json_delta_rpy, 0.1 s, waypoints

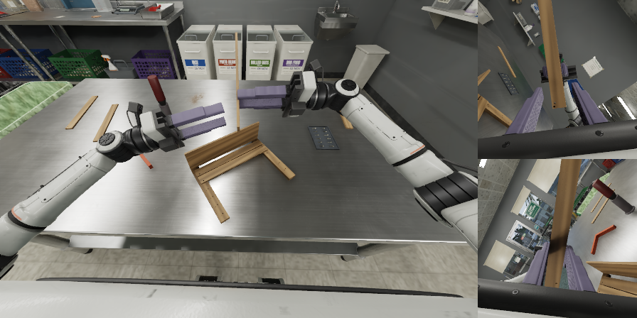R 535 6 269, -4 100 -4, 42 -2 -91, 30. L 487 62 250, 33 -94 13, -42 -2 91, 56. Base. Head 2 51. Camera 146 2 497, 63 2 -78, 3 -100 0

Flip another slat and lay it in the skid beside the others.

{"right": {"position": {"x": -13.0, "y": -15.7, "z": -23.4}, "rotation": {"roll": -16.5, "pitch": -2.2, "yaw": 17.3}, "grip": 0.20}, "left": {"position": {"x": 8.0, "y": 82.5, "z": 3.5}, "rotation": {"roll": 10.4, "pitch": 0.7, "yaw": 5.9}}, "head": {"pan": -0.2, "tilt": 0.0}}
